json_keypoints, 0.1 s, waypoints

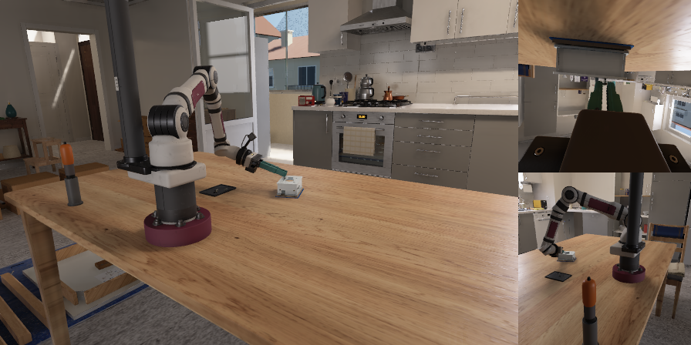R 455 -13 65, 37 -86 -35, 92 39 1, 6. Camera -507 -701 372, 74 62 -25, 63 -77 -3
{"arm": {"points": [411.1, 90.0, 107.5, 443.2, -18.4, 65.2, 467.3, -8.1, 65.4]}}

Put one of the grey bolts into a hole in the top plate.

{"arm": {"points": [406.9, 97.8, 88.7, 443.4, -14.1, 63.3, 462.0, -6.2, 63.3]}}
